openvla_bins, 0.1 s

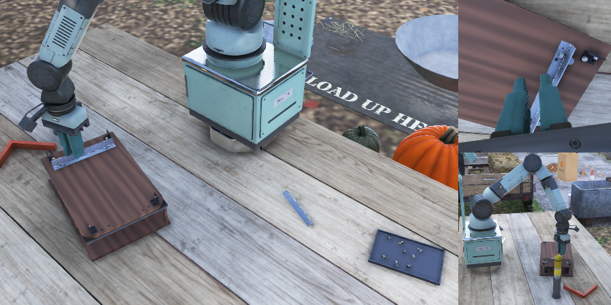R -369 -5 1150, 1 76 65, -90 -27 34, 16. Camera 871, -1 -75 -66

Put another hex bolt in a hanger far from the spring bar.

143 133 121 127 107 107 36
